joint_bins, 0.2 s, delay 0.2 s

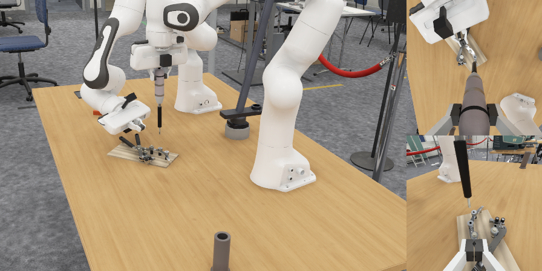R joints 25 32 2 125 77 75 28, 411 18 860, -51 80 -31, 85 52 -6, 1. L joints 27 -23 16 146 8 56 -43, 361 82 1066, 0 -1 -100, -98 -18 0, 32. Camera 856 1509 1522, -39 -83 -41, -91 41 4

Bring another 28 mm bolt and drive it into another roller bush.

134 121 127 137 142 96 129 18 128 135 130 132 128 117 129 0
